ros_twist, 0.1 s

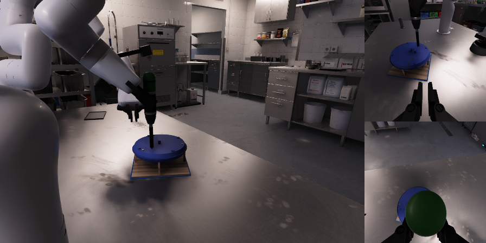R 350 -44 222, 70 -15 -70, -21 -98 0, 33. L 398 173 117, -26 -84 -47, -95 30 0, 10. Camera 101 -587 343, 54 79 -30, 83 -56 1

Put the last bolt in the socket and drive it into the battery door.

right_twist: {linear: {x: 0.000, y: 0.003, z: -0.010}, angular: {x: 0.00, y: 0.00, z: 0.00}}
right_gripper: {position: 0.000}
left_twist: {linear: {x: -0.006, y: 0.160, z: 0.110}, angular: {x: 0.00, y: 0.00, z: 0.00}}
left_gripper: {position: 0.010}
